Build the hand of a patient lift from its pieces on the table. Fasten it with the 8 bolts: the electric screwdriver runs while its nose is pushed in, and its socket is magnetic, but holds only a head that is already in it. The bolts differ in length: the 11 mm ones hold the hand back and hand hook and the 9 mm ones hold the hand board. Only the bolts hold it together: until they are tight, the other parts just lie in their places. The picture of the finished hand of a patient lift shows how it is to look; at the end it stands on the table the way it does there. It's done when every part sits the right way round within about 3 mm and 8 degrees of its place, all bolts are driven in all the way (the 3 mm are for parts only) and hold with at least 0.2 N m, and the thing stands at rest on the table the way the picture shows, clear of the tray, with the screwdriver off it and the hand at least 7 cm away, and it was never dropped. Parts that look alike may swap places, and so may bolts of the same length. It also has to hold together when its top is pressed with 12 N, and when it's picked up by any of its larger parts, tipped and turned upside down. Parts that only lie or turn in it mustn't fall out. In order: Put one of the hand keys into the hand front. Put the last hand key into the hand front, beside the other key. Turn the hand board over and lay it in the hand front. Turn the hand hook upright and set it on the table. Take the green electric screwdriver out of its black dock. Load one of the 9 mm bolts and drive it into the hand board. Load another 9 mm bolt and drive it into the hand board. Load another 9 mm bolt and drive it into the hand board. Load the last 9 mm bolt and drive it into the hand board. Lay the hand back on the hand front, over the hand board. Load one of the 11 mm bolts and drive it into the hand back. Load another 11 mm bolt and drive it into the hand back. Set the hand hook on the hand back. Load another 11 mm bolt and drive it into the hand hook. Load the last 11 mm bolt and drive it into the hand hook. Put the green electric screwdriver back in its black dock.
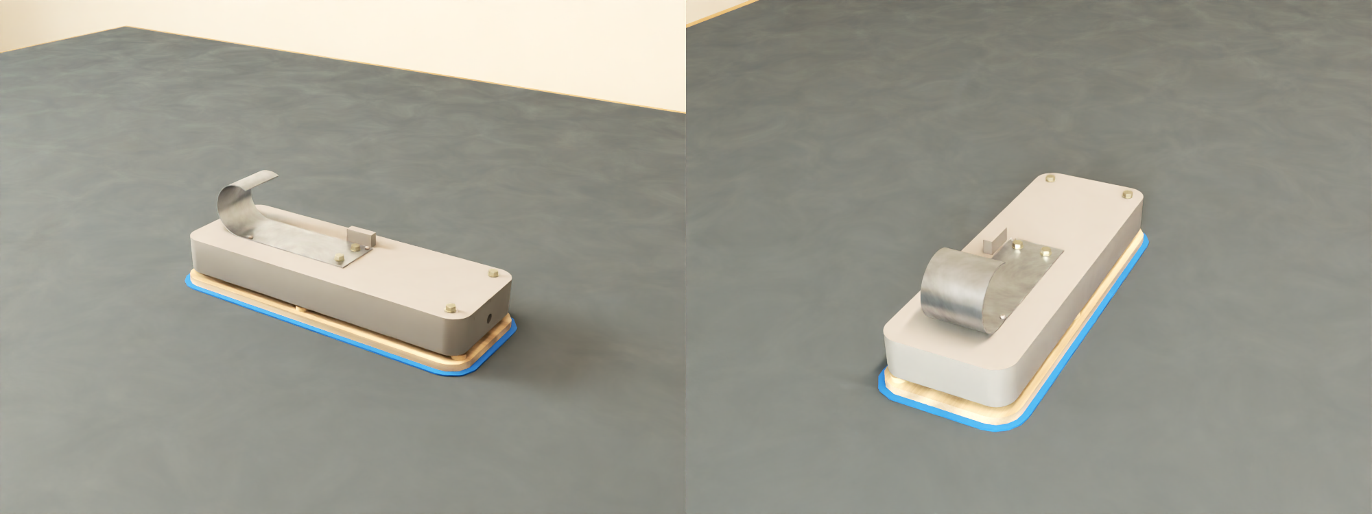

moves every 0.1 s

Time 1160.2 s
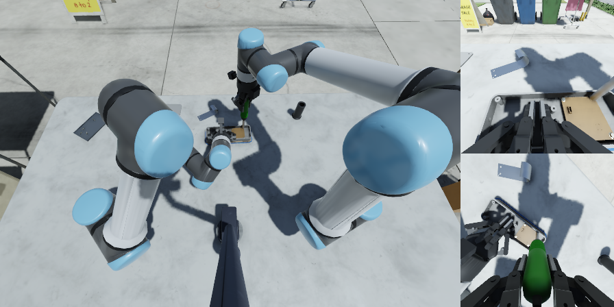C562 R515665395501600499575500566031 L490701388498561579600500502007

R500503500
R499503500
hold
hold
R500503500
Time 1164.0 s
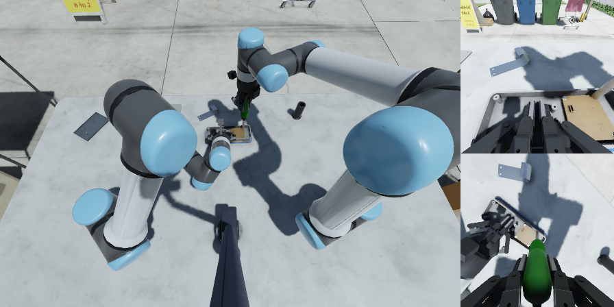C562 R515665395501600499575500566031 L490702388499561579600500502007

R500494500
R500489500
R500483500 L500497500
R500479501 L501487501
R499478501 L498477503499497498500
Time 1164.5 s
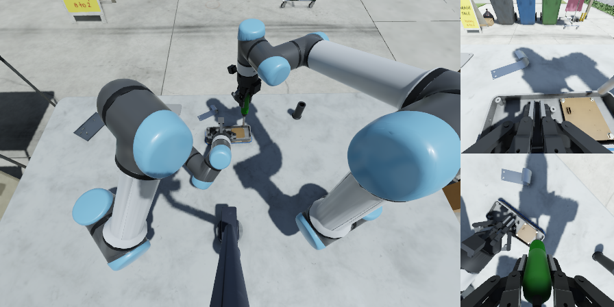C562 R515658395501600500575500566031 L490700388498561579600500502007

R499478500499500500500 L492473506497493494500
R499484500 L482478511495486488500
R500492500 L472488516492478483526
R500499500 L466497519491474481500
L464499520492472480500
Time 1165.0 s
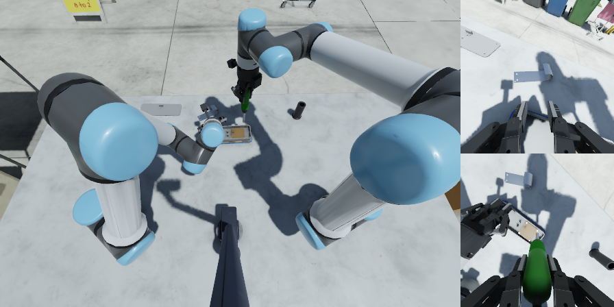C562 R514652395501600499575500566031 L477691396490571569589476538033

L463499519492471480500
L463498519493470481500
L465499518493470482500
L467500517494470483500
L469501515495470484500
